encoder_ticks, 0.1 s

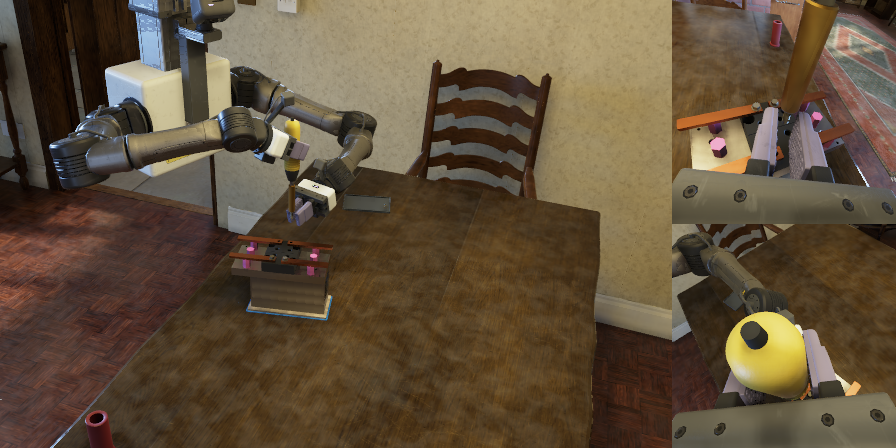R joints 108 45 -91 96 -42 46 -39, 559 -91 404, 15 87 -47, 98 -17 0, 35. L joints 76 25 -81 93 -55 25 -49, 557 -86 225, 9 -97 -23, -100 -9 0, 15. Torso joints 476. Base. Camera 1516 -1132 1046, -54 67 -51, 77 64 4
3274,2558,1014,3142,1572,2576,1605,35,2911,2338,1126,3106,1423,2329,1486,15,476,0,0,2048

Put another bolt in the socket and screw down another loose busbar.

3264,2561,1012,3148,1567,2568,1600,20,2942,2376,1102,3133,1416,2349,1518,15,477,0,0,2048
